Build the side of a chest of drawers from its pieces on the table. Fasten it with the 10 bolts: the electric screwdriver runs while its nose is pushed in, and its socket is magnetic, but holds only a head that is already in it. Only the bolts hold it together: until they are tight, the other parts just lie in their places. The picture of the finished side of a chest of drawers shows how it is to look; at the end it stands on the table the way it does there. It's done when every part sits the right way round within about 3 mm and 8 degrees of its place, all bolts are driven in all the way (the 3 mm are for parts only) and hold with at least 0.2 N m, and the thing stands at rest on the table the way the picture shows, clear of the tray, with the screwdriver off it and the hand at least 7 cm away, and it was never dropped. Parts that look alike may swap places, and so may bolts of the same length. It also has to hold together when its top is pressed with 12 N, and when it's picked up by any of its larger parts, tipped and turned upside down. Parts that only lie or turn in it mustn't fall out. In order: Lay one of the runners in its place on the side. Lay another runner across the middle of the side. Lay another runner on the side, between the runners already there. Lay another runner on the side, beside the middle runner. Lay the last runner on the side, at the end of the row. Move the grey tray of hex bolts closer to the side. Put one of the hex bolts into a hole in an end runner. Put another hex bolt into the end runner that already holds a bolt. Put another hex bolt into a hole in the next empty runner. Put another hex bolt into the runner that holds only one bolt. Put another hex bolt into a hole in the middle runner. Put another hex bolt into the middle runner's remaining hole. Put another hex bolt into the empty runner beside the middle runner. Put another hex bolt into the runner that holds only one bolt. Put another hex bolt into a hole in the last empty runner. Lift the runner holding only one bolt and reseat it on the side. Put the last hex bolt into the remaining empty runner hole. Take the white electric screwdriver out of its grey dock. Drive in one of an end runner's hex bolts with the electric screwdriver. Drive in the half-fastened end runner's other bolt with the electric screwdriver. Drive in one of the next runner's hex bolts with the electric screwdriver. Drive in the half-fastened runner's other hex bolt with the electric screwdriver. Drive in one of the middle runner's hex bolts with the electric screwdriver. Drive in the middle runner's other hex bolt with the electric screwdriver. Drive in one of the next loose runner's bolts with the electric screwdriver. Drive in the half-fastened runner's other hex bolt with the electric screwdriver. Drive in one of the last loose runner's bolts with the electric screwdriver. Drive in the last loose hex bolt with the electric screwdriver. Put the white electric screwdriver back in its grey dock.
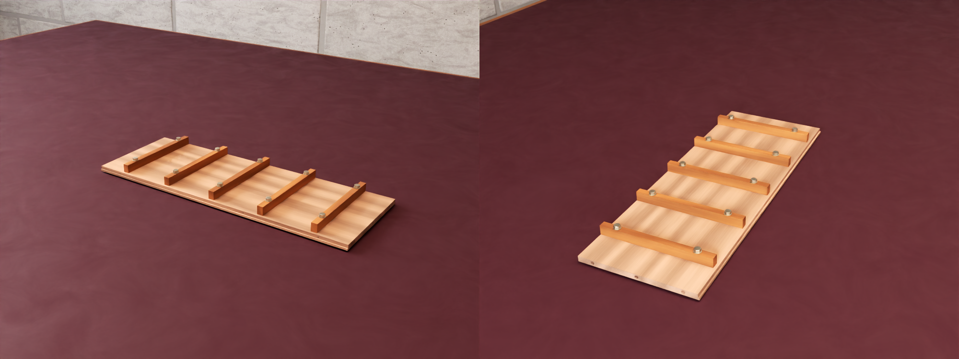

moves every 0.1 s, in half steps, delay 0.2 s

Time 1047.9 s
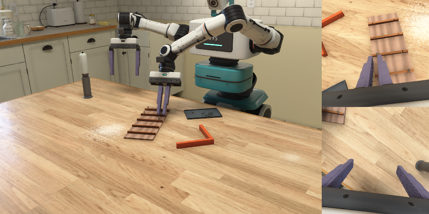C521 R453600630495597476403500523117e461544719 L497621549486582445403500525012e568530562

L563496526545514467500
L569500526551518465496
L571502526553518465500
L571500526555518468500
